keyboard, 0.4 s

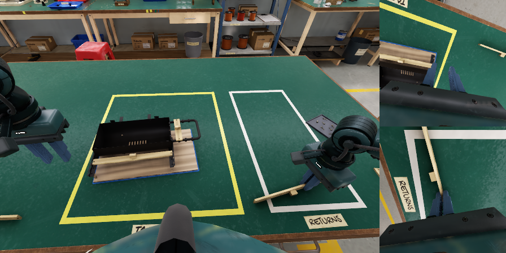R 330 482 250, -1 100 0, -28 0 96, 4. L -309 350 251, 1 100 0, -99 1 -13, 30. Base. Camera 498, 0 71 71, 100 0 0

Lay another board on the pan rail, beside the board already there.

R> a3 r51 w2 e1 j1 x4 L> d27 r16 w8 k1 q11 l5 z4
